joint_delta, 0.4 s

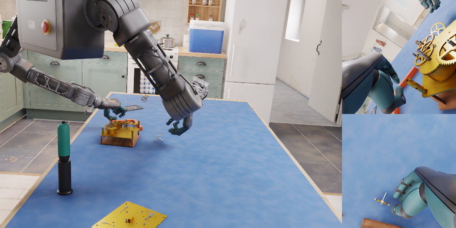R joints 25 29 -43 89 58 -86 103, 449 -88 87, -33 78 -53, 19 -49 -85, 15, tips 15 32 125, 24 62 126, 6 62 125, -10 40 66. L joints -21 46 -37 116 -56 -34 67, 381 200 59, 53 13 -84, -78 46 -42, 1, tips 18 -35 106, 18 -59 108, 6 -43 74, -10 -40 66. Torso joints 608. Base. Camera -583 -1103 567, 68 67 -28, 71 -70 6

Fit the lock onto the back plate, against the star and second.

R484511494537466516528498t500501500i500500500m500499500r500499500 L500500500500500500500499t500500499i500500500m500500500r500500500 B500500500
